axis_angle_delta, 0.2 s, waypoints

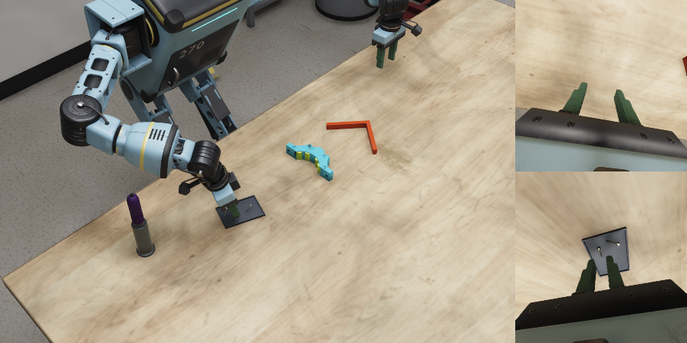R 559 -295 42, 11 27 -96, -92 39 0, 20. L 473 435 102, 0 0 -100, 4 -100 0, 50. Base. Camera 1423 -960 1251, -54 47 -70, 68 73 -4

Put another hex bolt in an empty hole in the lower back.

right gripper: 1.1
